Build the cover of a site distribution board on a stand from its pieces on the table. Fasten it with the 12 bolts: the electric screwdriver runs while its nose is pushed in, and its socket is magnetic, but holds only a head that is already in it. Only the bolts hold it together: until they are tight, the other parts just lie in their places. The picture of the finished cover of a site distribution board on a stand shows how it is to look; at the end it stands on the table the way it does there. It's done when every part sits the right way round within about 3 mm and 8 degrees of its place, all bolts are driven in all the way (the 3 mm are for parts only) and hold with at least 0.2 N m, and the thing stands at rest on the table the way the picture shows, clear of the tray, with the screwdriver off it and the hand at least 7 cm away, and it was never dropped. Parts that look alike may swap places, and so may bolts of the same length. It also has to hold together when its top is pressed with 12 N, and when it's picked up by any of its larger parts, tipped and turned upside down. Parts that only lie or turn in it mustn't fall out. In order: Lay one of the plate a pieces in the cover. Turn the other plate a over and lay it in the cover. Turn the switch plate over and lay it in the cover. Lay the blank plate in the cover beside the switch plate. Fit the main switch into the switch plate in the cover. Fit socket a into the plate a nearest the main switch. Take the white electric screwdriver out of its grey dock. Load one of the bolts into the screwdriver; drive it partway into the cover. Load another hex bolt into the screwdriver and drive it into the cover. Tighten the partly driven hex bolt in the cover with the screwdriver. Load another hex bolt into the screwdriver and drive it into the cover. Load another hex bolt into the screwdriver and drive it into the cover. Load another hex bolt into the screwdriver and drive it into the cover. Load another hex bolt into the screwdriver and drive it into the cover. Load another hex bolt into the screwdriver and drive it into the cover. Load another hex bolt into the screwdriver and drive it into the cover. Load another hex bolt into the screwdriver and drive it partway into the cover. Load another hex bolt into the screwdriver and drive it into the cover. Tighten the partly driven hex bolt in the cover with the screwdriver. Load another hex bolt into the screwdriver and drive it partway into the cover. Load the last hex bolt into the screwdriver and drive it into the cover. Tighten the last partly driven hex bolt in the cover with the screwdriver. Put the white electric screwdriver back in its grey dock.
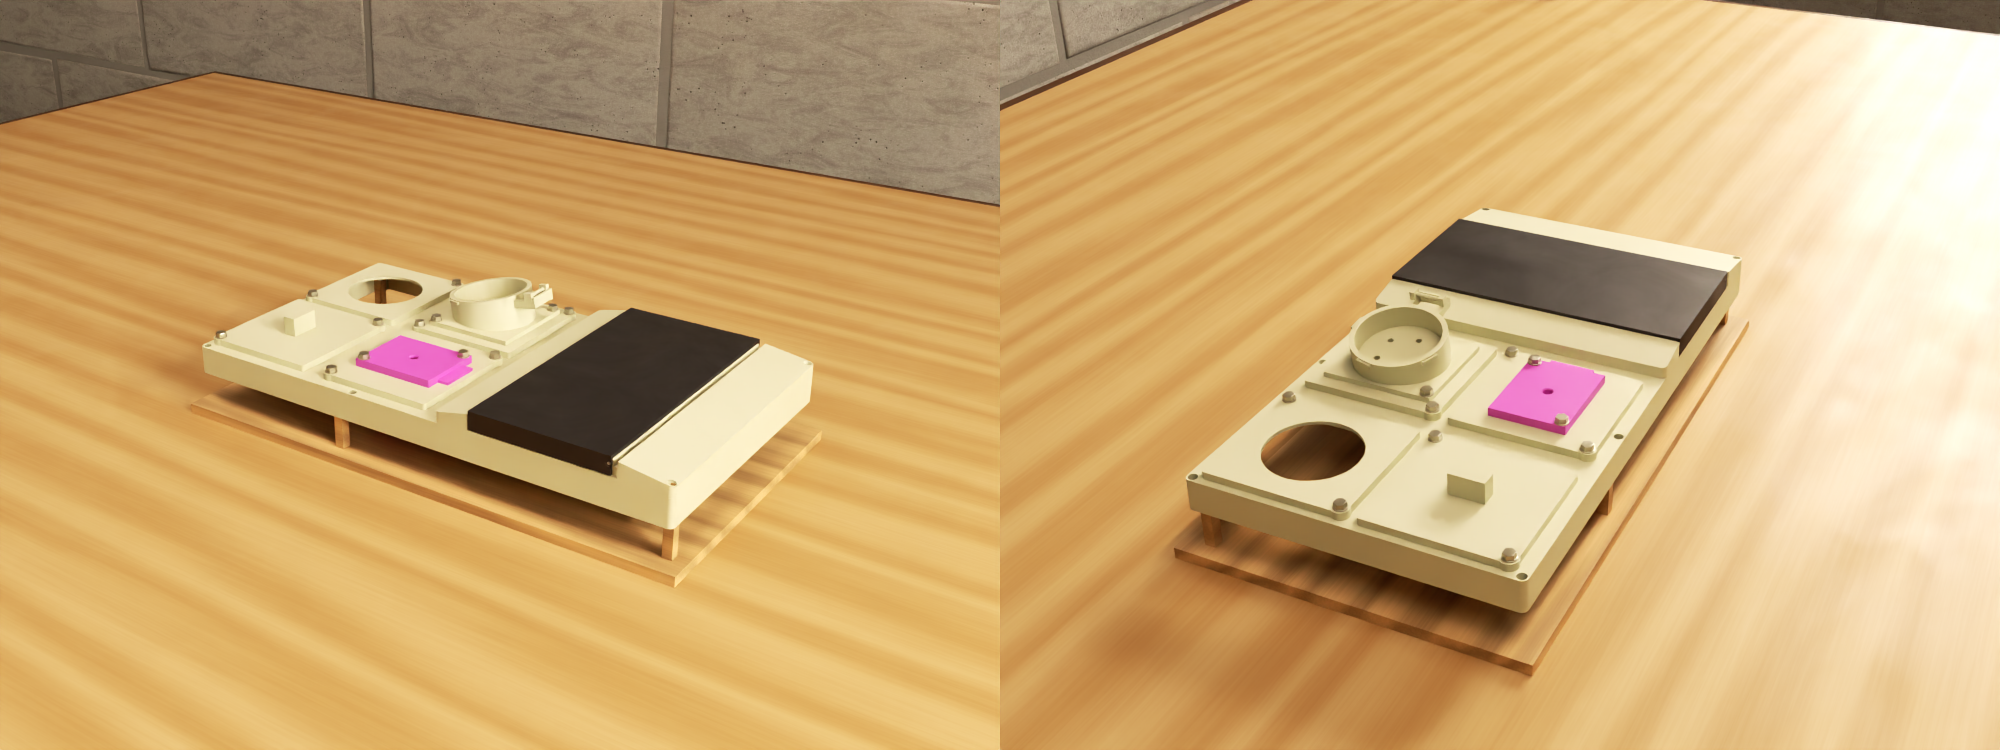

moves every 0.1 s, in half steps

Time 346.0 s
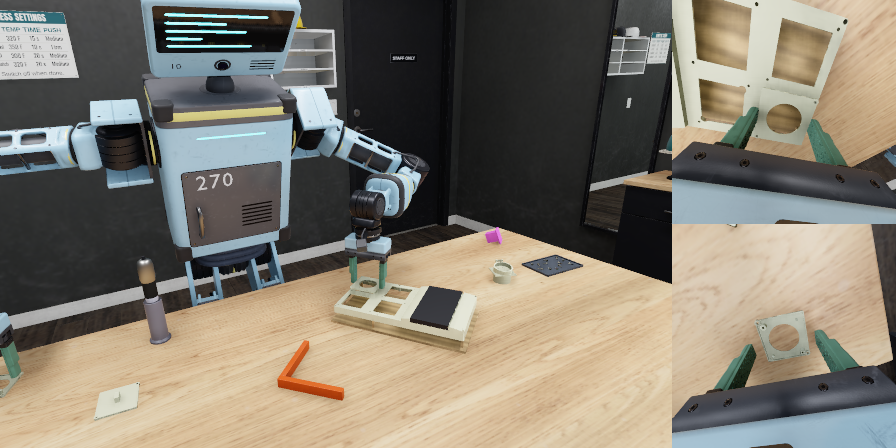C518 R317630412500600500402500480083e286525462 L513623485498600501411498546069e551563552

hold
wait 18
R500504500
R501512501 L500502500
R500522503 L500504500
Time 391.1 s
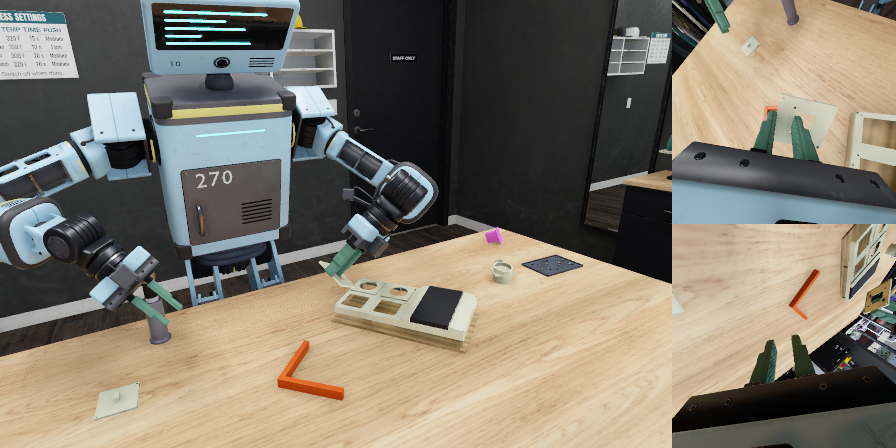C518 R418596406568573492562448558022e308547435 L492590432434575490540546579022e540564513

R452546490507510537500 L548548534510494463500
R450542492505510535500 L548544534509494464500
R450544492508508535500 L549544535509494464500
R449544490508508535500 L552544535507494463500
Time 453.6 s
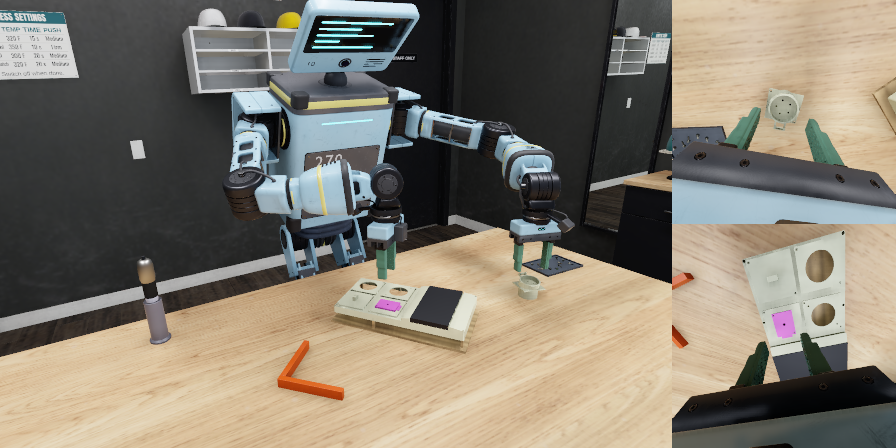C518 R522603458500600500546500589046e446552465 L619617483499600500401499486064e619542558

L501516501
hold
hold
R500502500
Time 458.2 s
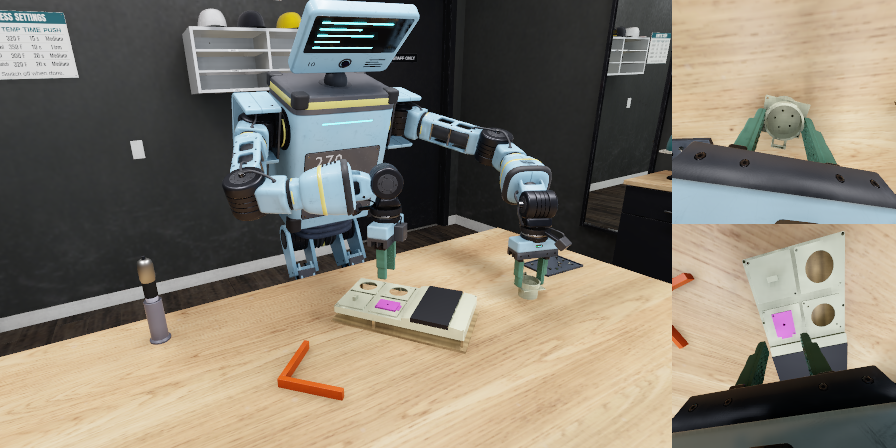C518 R522603458500600500545500589046e446553465 L619627484500600500401500486050e617546556

R472488495500502500500 L499462501500502500500
R449478493 L492438500500510500500
R432470494500504500500 L479430499500520500500
R422464490500504500500 L466434496501530499500
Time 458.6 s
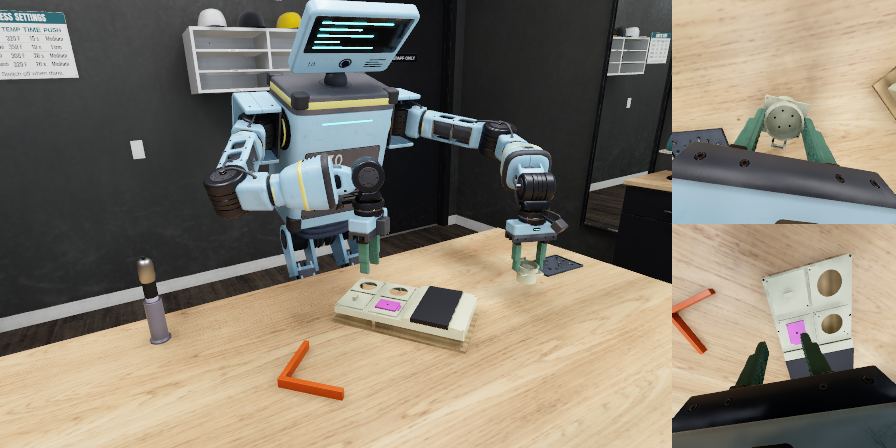C518 R510597457500600500547500588046e436551464 L616614484501600500400501496050e620541558

R416460487500504500500 L460444496501536499500
R418462489501504501500 L456456494503538500500
R420462489501506501500e425470507 L456464494503538500500
R423464489500506500500 L453472495501538499500
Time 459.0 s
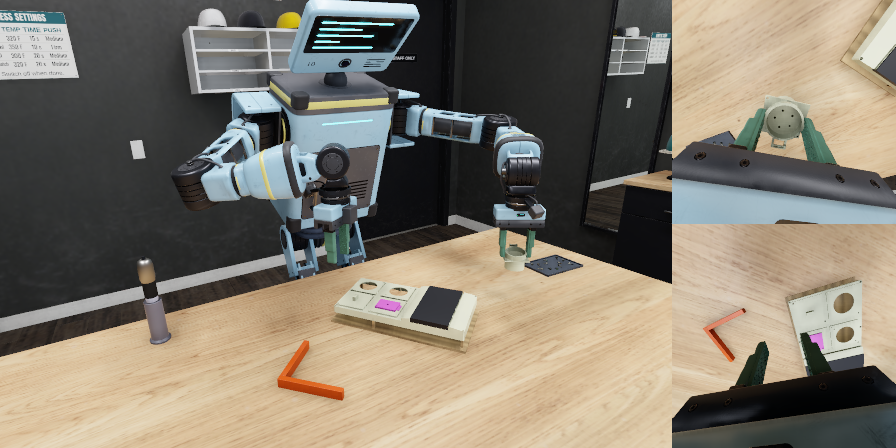C518 R493589454500600500551500586046e419546465 L606605483502600501403502525050e620536557

R423462486500504500500 L452476496501538499500
R425466487501504501500 L449484496501536499500
R425468490501504501500 L447488495501536499500
R438474494500504500500 L447492495501538499500
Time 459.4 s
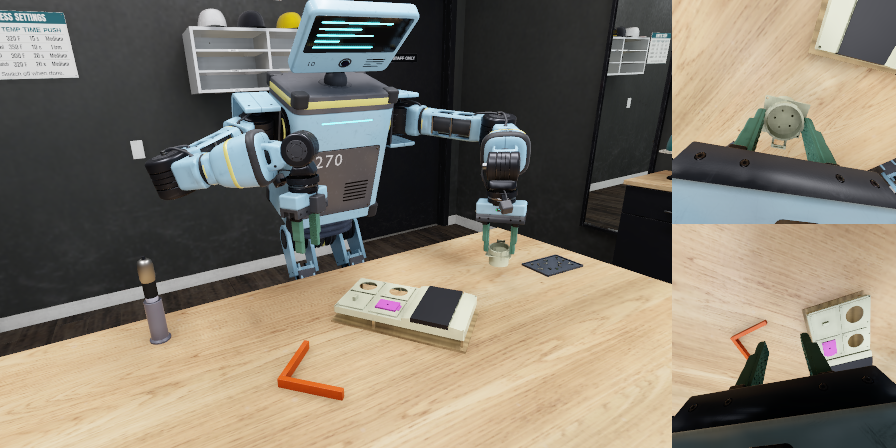C518 R477582452500600500553500585046e404540469 L595602482504600501414503550050e618534554

R453480495 L446496496501538499500
R472488495 L445498495501538499500
L446498493501536499500
L446498493501538499500
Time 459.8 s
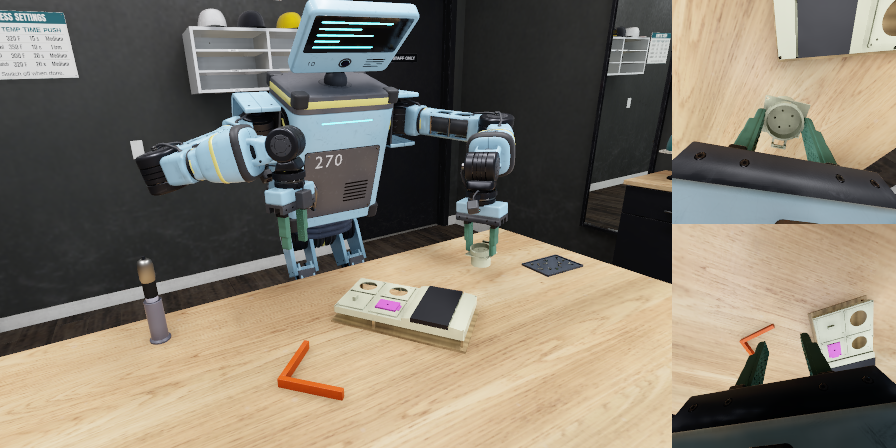C518 R472579451501600500554500584046e398538471 L583601481505600501431503573050e614533549

R500500500 L447502495501538499500
L445504495501536499500
L443502494501536499500
L445500495501538499500e476492473
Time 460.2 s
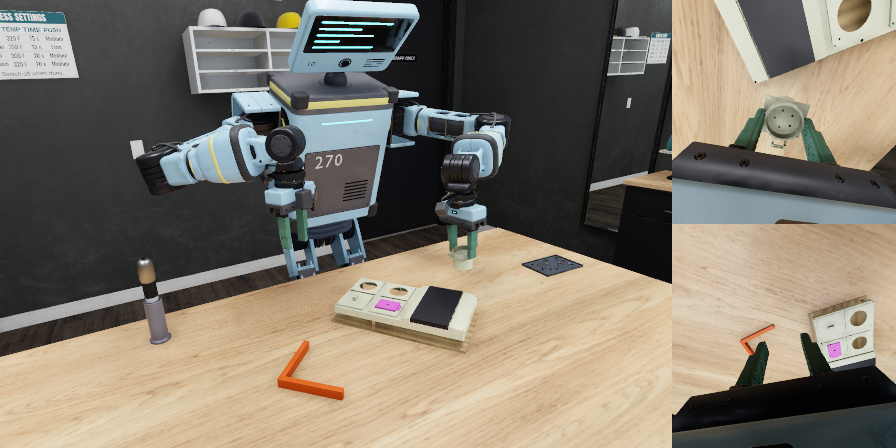C518 R471579451500600500554500584046e398538471 L571602479507600500454503589050e610534544

L445500498501538499500
L443500499501538499500
L443496496501538499500
L443498496501538499500
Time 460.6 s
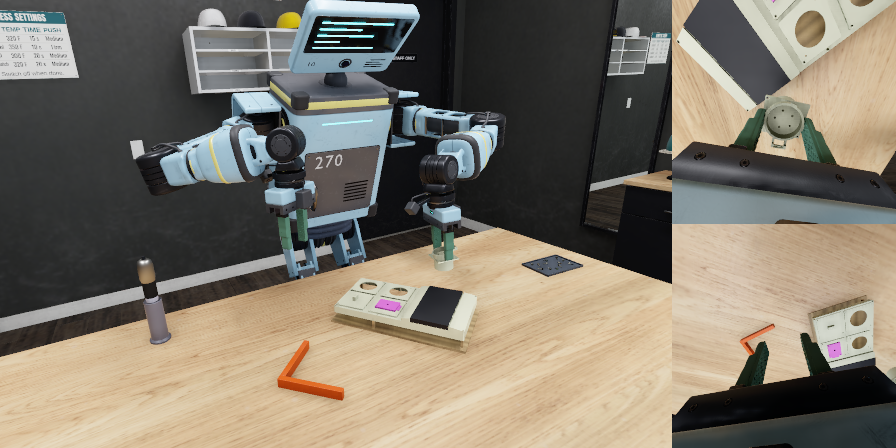C518 R472579451500600500554500584046e398538471 L559602479508600499482503598050e604533538

L442500495501536499500
L440502494501536499500
L442502492501538499500
L443504494501538499500
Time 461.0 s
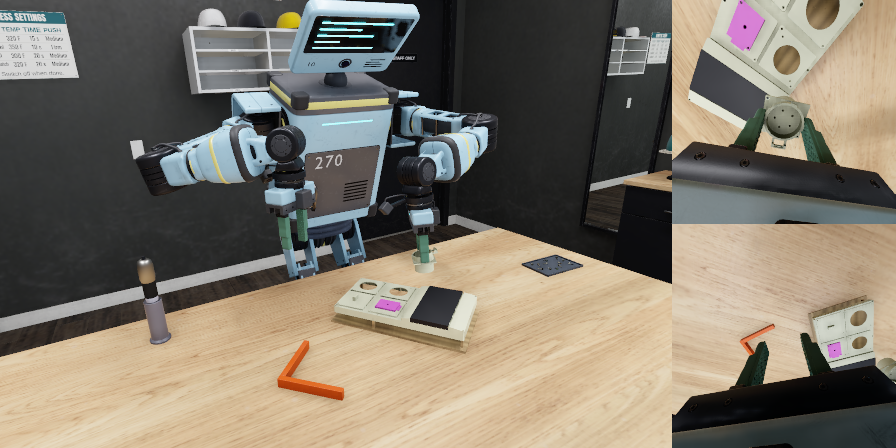C518 R472579451500600500554500584046e398538471 L546602478509600497510502599050e597533533

L445508492500536497500
L446512493500538497500
L447514495501538499500
L456524497501532499500
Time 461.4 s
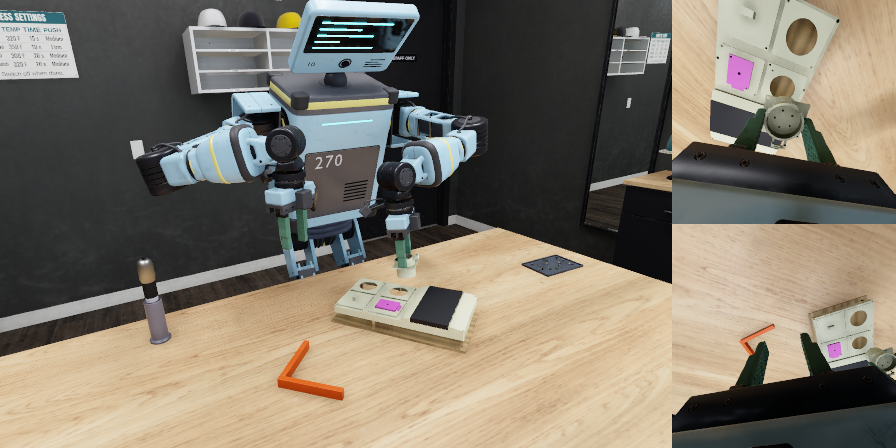C518 R472579451500600500554500584046e398538471 L535605476510599495537501593050e589534528

L467536500500524500500
L480542501500516500500
L493538499
L499526499
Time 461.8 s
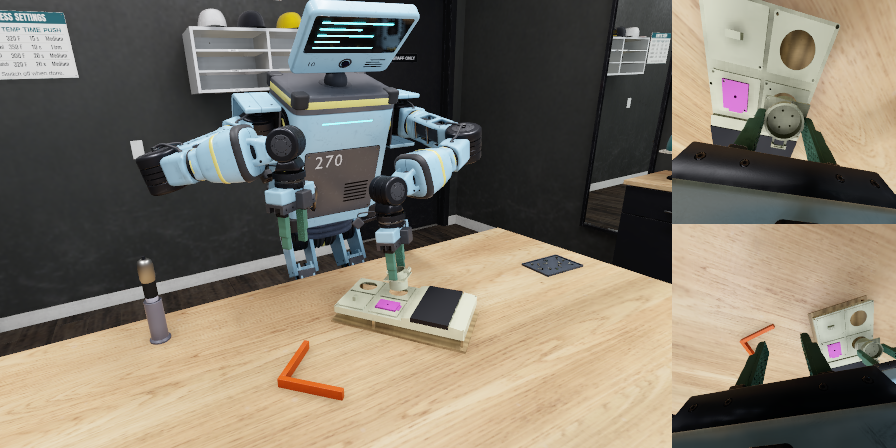C518 R472579451500600500554500584046e398538471 L531614476509599495546500589050e584539526

L501510499
hold
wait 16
L500502500
L500504500
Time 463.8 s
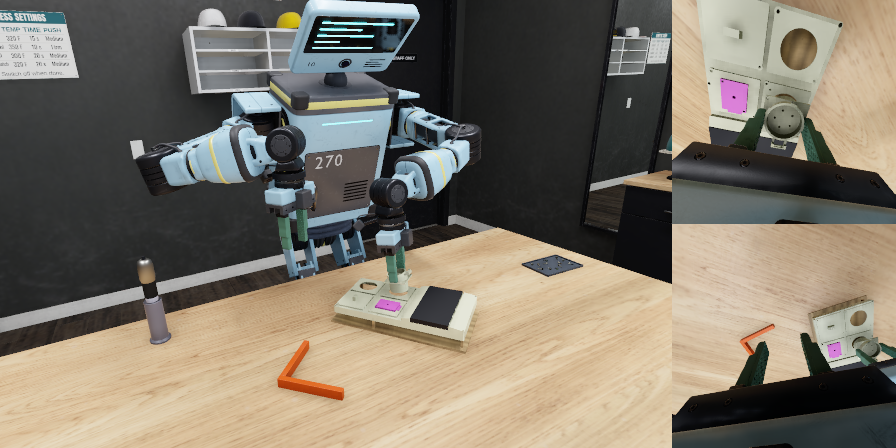C518 R472579451500600500554500584046e398538471 L532614476509599494546501589050e584539526

L500504500
L499504499
L499504499
L500504500
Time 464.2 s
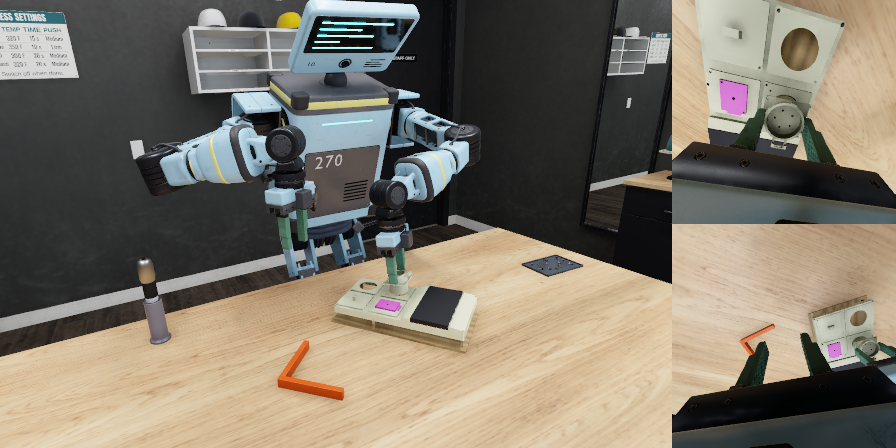C518 R472579451500600500554500584046e398538471 L531615476510599494546501589050e584540526

L500504500
L497502500
L496500502
hold
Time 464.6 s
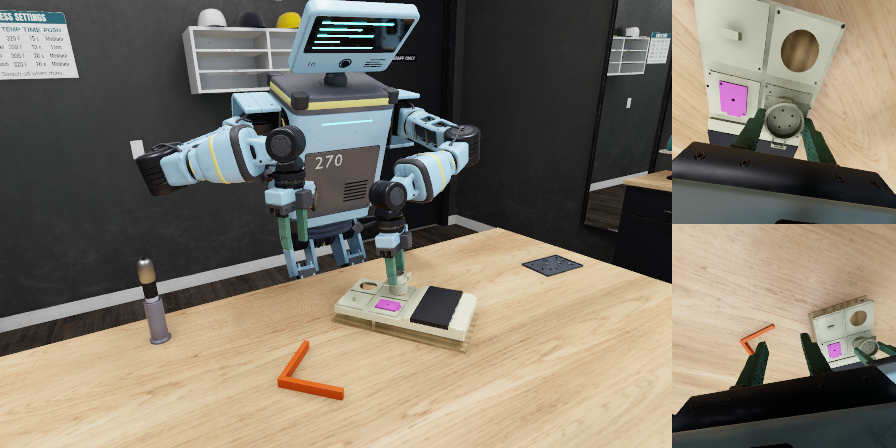C518 R472579451500600500554500584046e398538471 L531616476510599494546501589050e583540526

L500502500502500504500
L501502499505500510500
L501502499508500512500
L501502499508500512500
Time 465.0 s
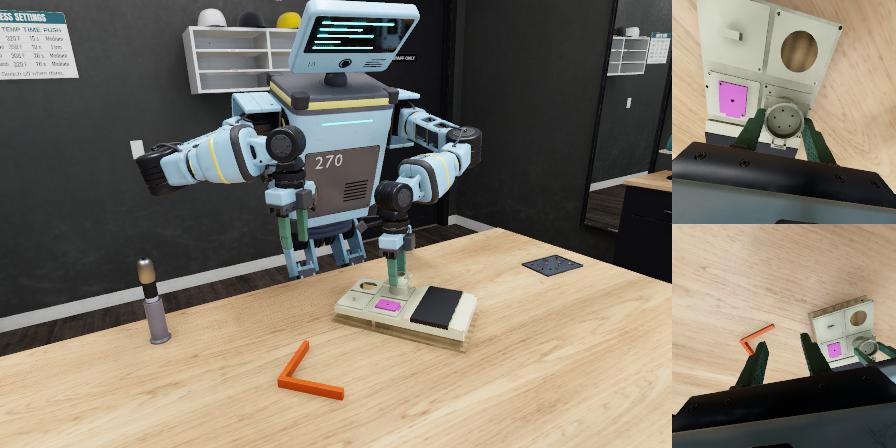C518 R472579451500600500554500584046e398538471 L532616476503600498546500589050e584541527

L501502499503500508500
hold
L500500500
hold
L500500500501500501500
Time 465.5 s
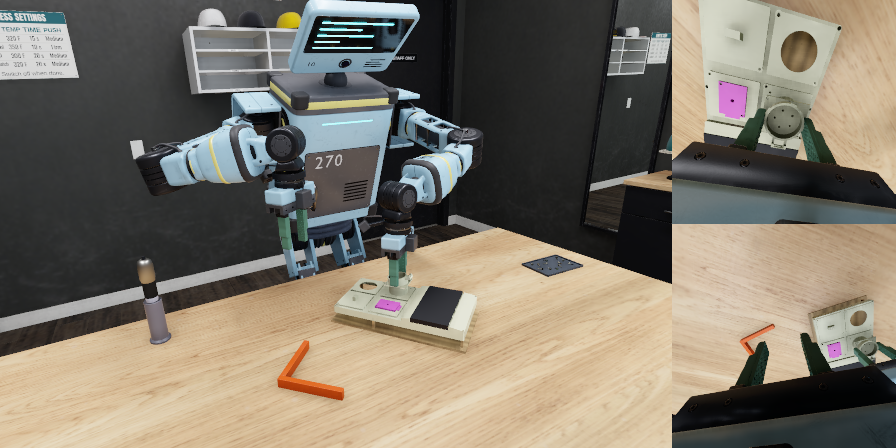C518 R472579451500600500554500584046e398538471 L532616476500600499546501589050e586542528

hold
hold
hold
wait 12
L499504501
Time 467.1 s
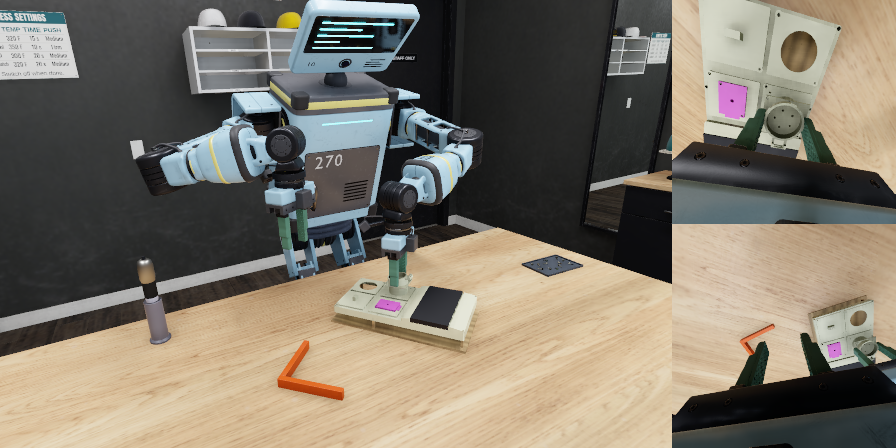C518 R472579451500600500554500584046e398538471 L532617476500600500546500589050e585542528

L499512501
L499518501
L497518500
L499518499
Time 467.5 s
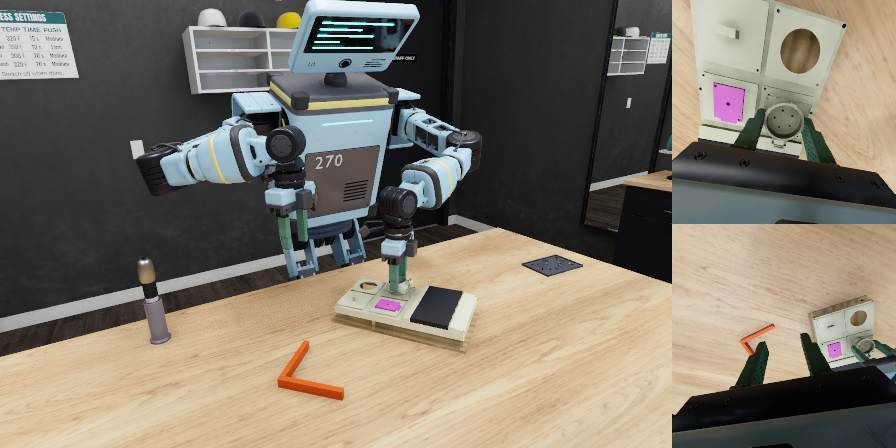C518 R472579451500600500554500584046e398538471 L532620476500600500546500589050e585544528

L500518500
L500516500
hold
L499504501
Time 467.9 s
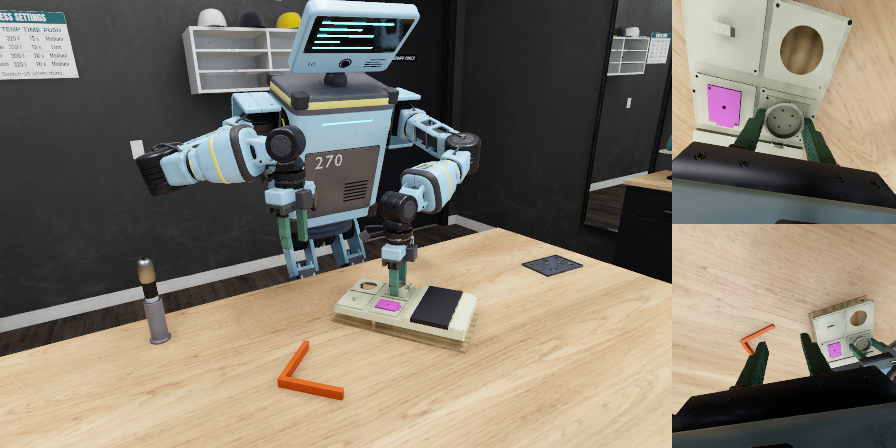C518 R472579451500600500554500584046e398538471 L532623476500600500546500589050e584546528

hold
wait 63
L500502500500498500514
L500502500500498500507
L500502500500500500500
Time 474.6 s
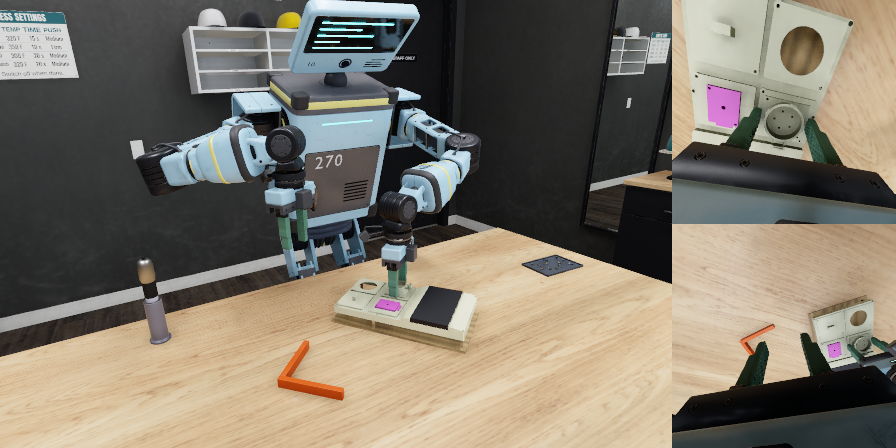C518 R472579451500600500554500584046e398538471 L532623476500600500545500589064e584546528

hold
hold
hold
R490500499500496500511 L500490500
R470498500500490500500 L499474499
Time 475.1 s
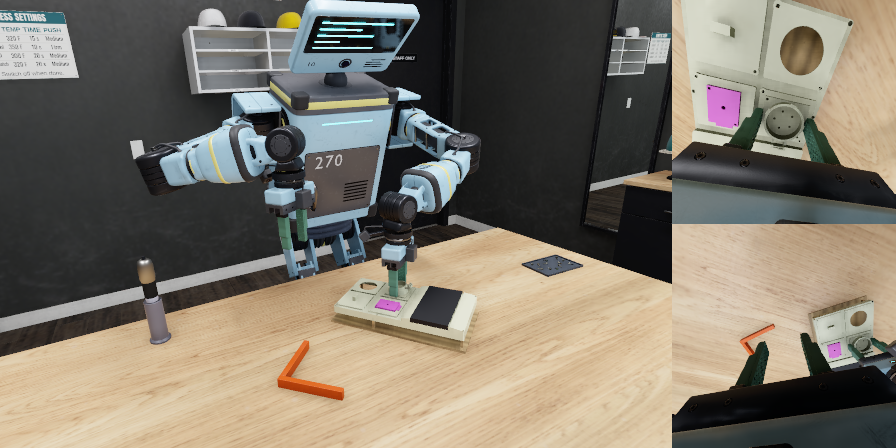C518 R471579451500600500553500585051e397538471 L532622476500600500545500589057e584546528

R446496499500482500500 L499454499
R426494500500474500500 L500436503
R414492502500470500500 L501424501
R409492500501468501500 L501428501
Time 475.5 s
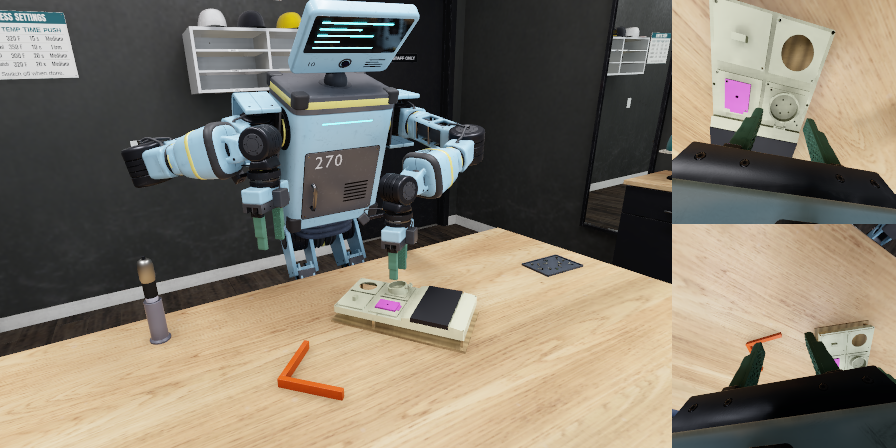C518 R456578451501600500537500593057e385534479 L532610476500600499545501589057e587539528

R404494498501466501500 L500440500
R404496498500466500500 L500456500
R404498498500466500500 L500472500
R404496498500466500500 L500488500
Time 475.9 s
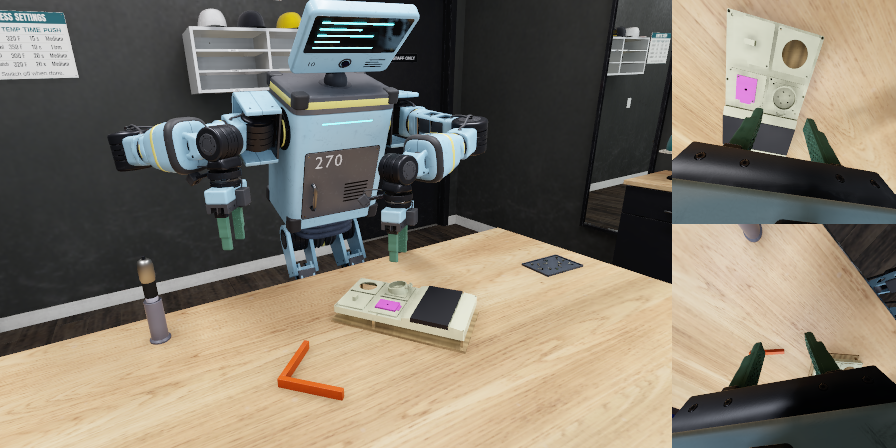C518 R436577450500600500513500599057e371527493 L532599476500600499545501589057e588533528

R405496499500466500500
R407494500500466500500 L500500500
R407496503500466500500
R405494505500466500500e472472562
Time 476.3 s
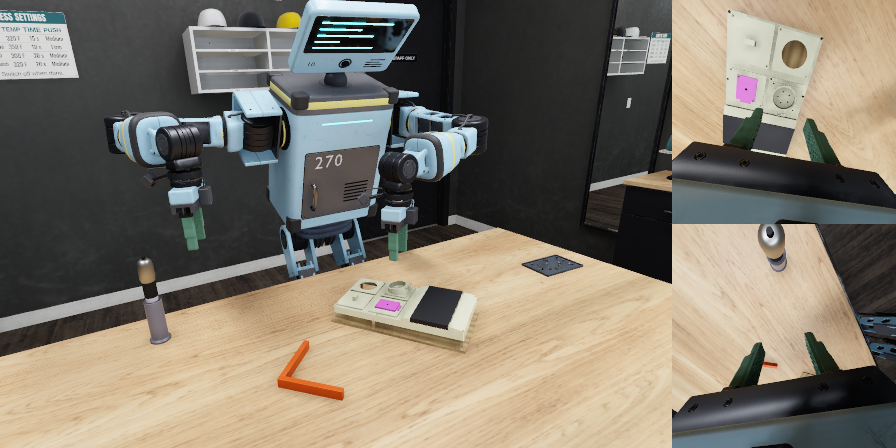C518 R415576451501600500487500599057e363519507 L532599476500600500545500589057e588533528

R404492503501466501500
R407492500500466500500 L500500500
R409502500501466501500
R418508500499470501500
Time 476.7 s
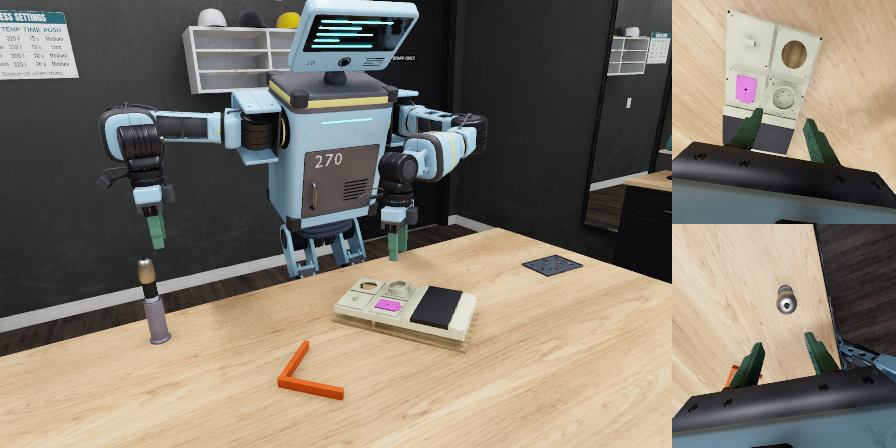C518 R395575451501600500463500593057e358514519 L532599476500600500545500589057e588533528

R441520502500478500500
R470530502
R492528500
R500516500
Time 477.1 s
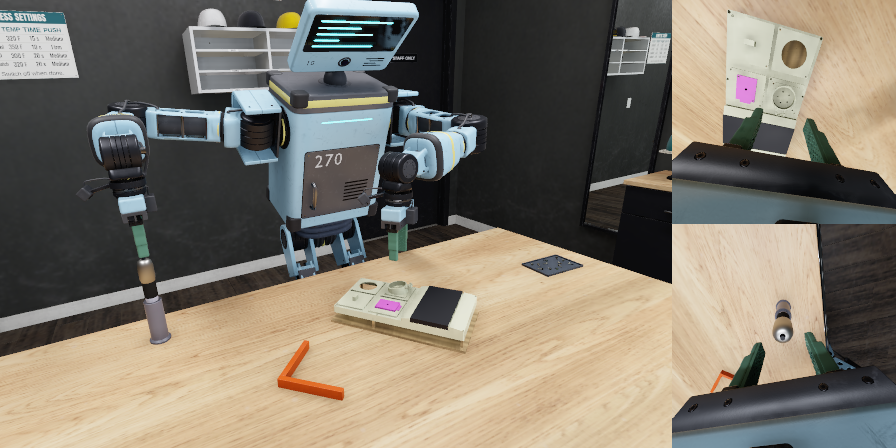C518 R387580451501600500454500589057e358513522 L532599476500600500545500589057e588533528

R501504499499500501500
hold
hold
hold
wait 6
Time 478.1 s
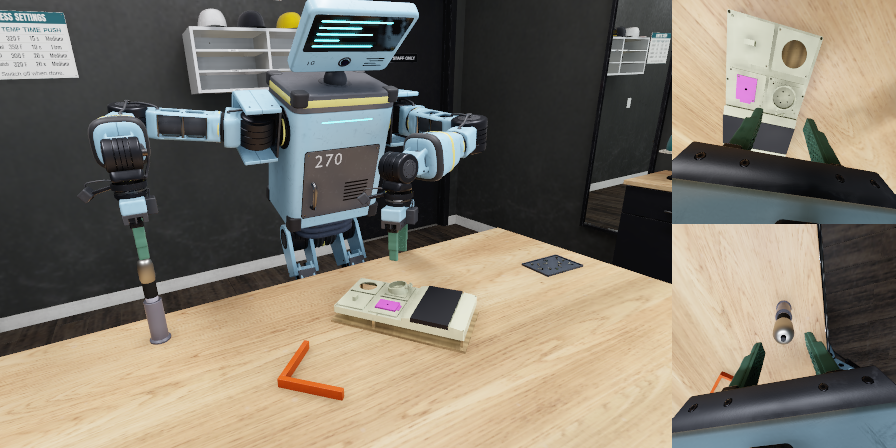C518 R387581451500600500454500589057e358513522 L532599476500600500545500589057e588533528

R500508500
R500522500
R499538499
R497548497
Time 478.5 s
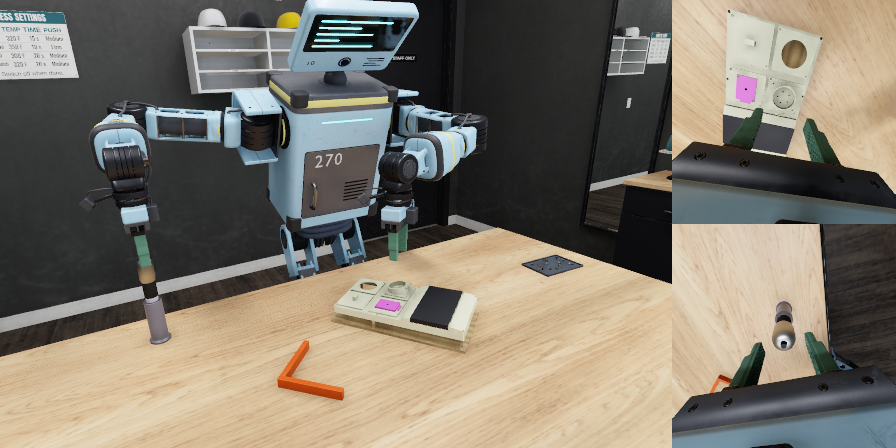C518 R387587451500600500454500589057e358513521 L532599476500600500545500589057e588533528

R497552497
R500550497
R500544497
R499534499
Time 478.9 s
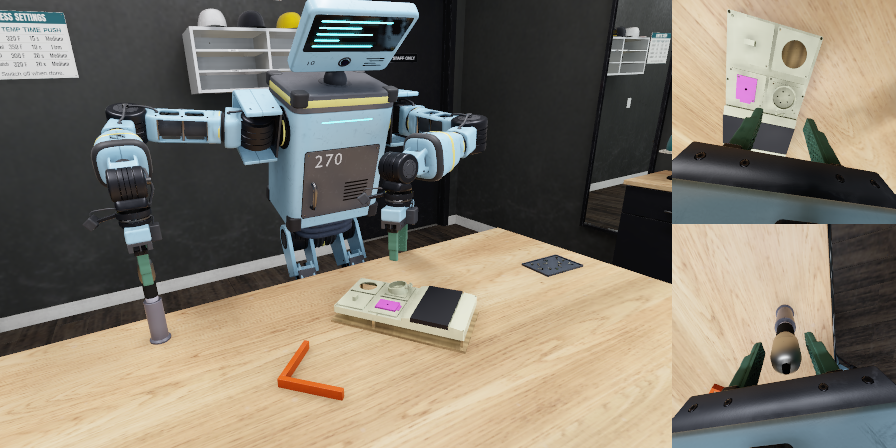C518 R386597450500600500454500589057e359514517 L532599476500600500545500589057e588533528

R499524501e501510496
R501514501
hold
hold
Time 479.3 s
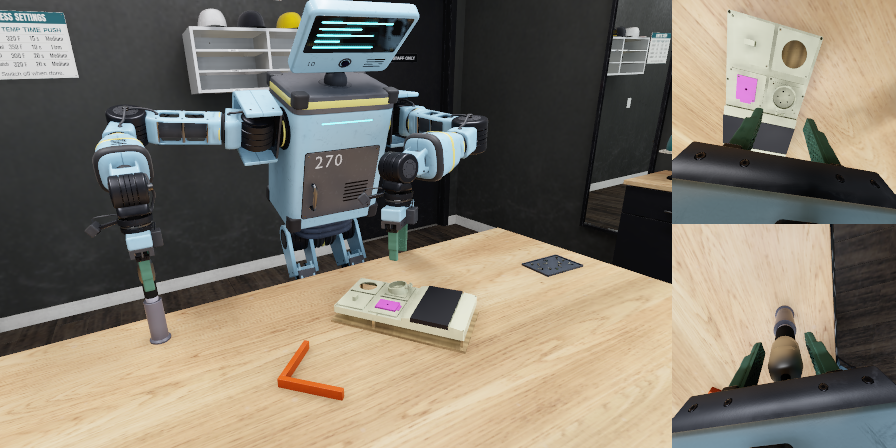C518 R387599450500600500454500589057e359516517 L532599476500600499545501589057e588533528

R500500500500500500460
R500500500500500500460
R500500500500500500460
R500500500500500500460
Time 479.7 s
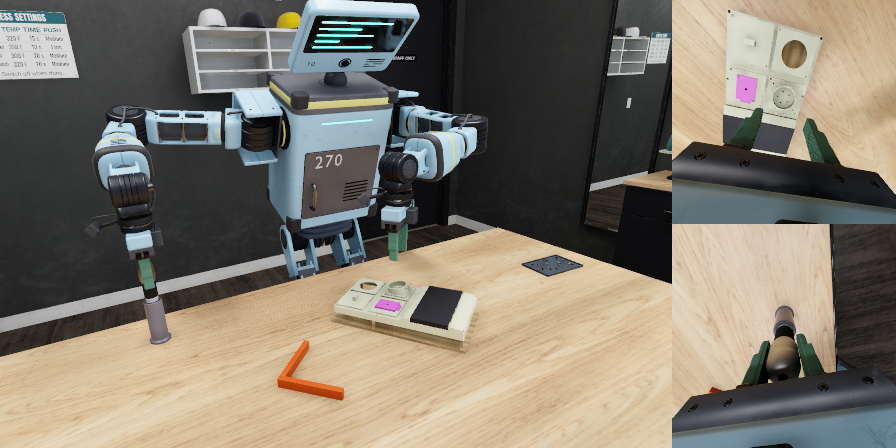C518 R387599451500600500454500589035e359516517 L532599476500600500545500589057e588533528

hold
hold
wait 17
R500492500
R500476500
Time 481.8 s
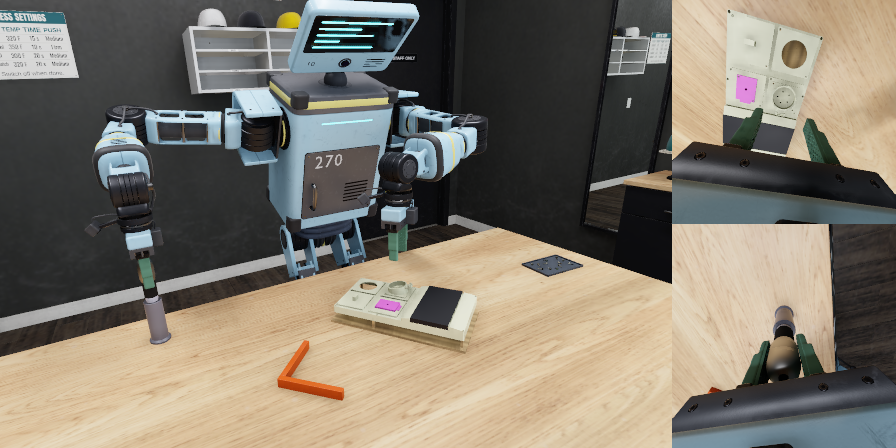C518 R387598451500600500454500589035e359516517 L532599476500600500545500589057e588533528

R499456501
R497442503
R497434503
R501434501
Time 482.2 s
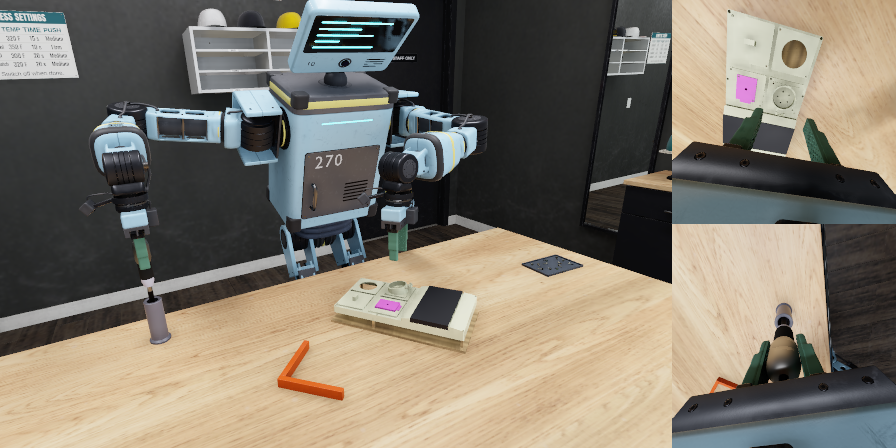C518 R386586451500600500454500589035e358513520 L532599476500600500545500589057e588533528

R501438499
R501438499e499502507
R501438499
R503436500
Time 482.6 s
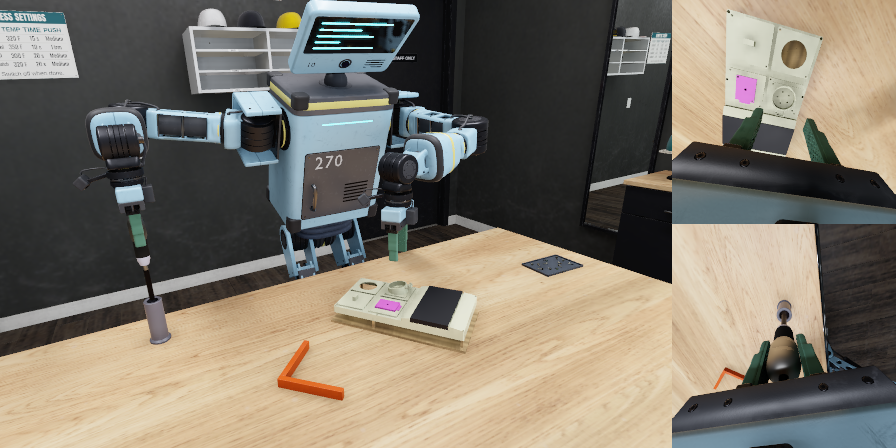C518 R387573451500600500454500589035e358513522 L532599476500600500545500589057e588533527

R501440499
R500456500
R500472500
hold
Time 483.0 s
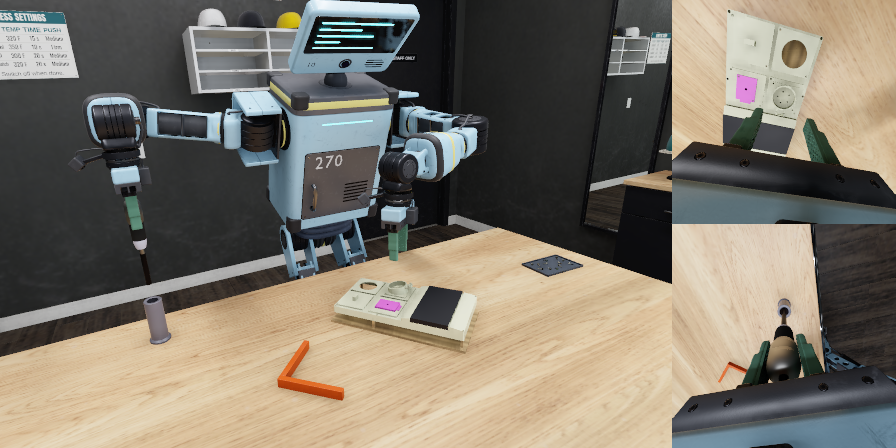C518 R387564451500600500454500589035e358512523 L532599476500600500545500589057e588533527

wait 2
R500498500
hold
B500502500
B500507500
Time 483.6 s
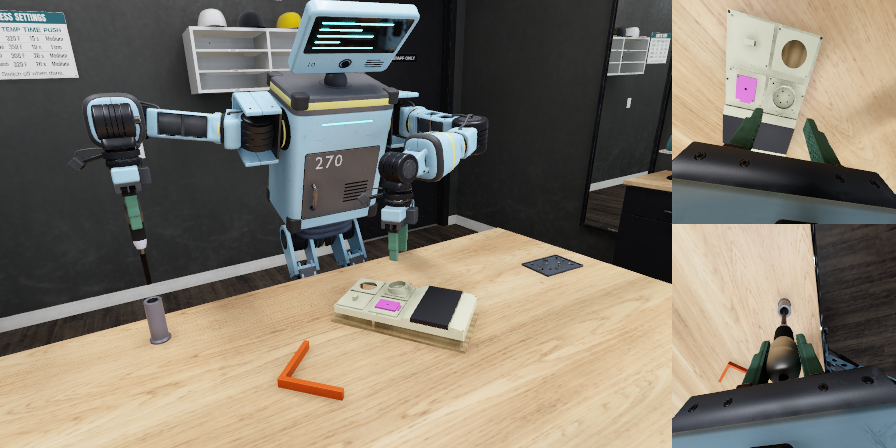C518 R387565451500600500454500589035e358512523 L532599476500600500545500589057e589533528

B500513500
B500520500
B500526500
B500530500
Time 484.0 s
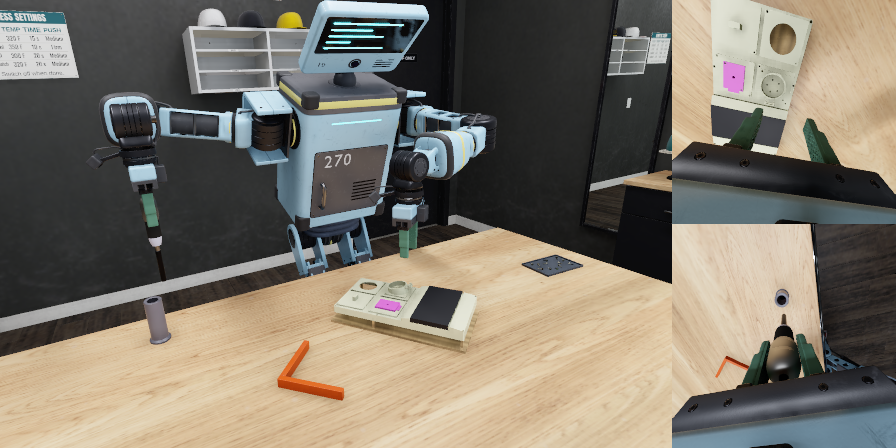C518 R395564455500600500454500589035e365512526 L540599480500600500545500589057e596533531

B500532500
B501534501
B501534501
B500533500
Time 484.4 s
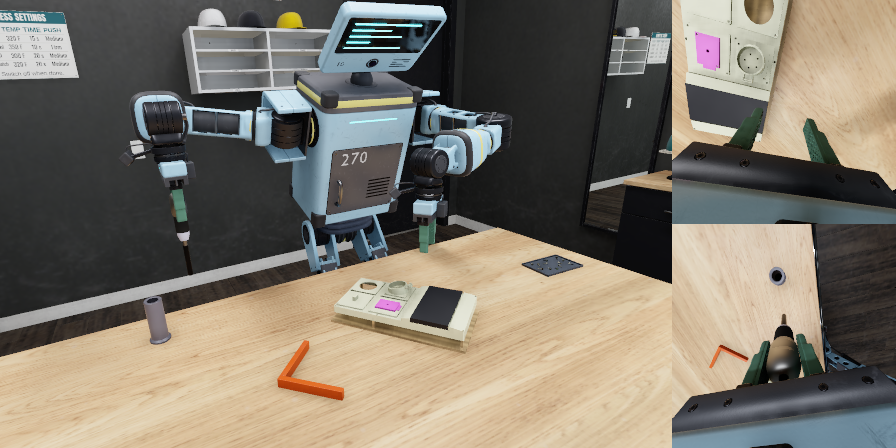C518 R409564462500600500454500589034e378512533 L554599487500600500545500589057e609533538

B500530500
B500526500
B500521500
B500515500
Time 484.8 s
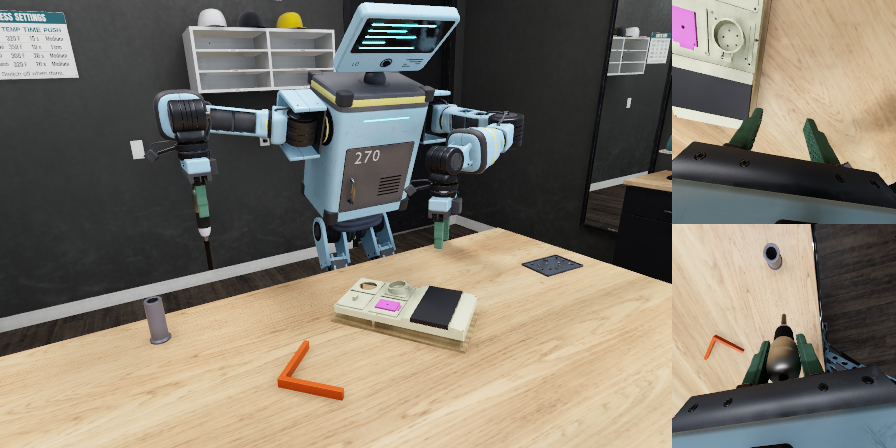C518 R418564467500600500454500589034e388512538 L563599492500600499545501589057e619533543

B500508500
hold
hold
hold
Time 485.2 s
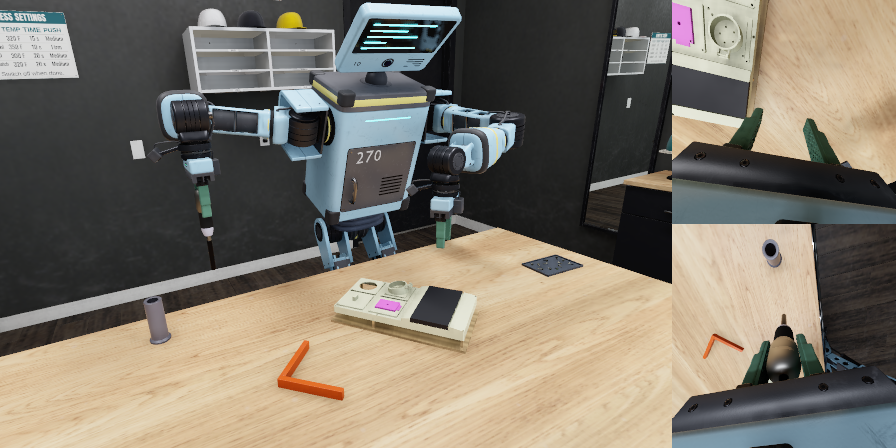C518 R419564467500600500454500589034e390512539 L564599492500600500545500589057e621533544

hold
hold
hold
hold
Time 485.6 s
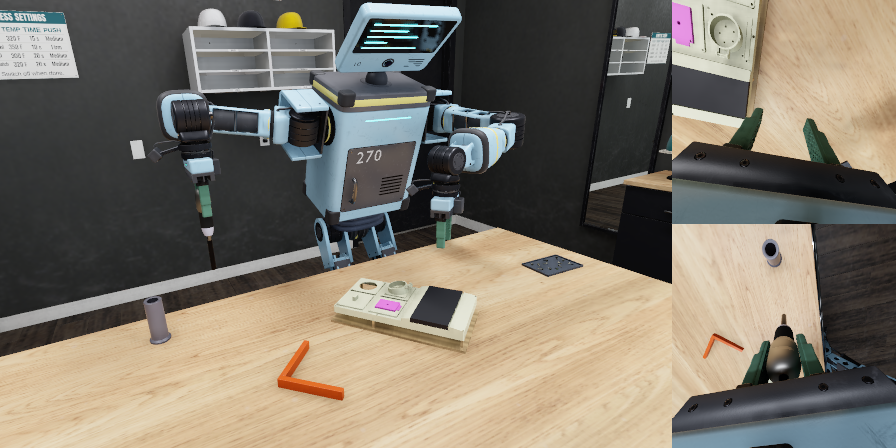C518 R419564467500600500454500589034e390512539 L564599492500600500545500589057e621533544

hold
hold
hold
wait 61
L501500501500500500460
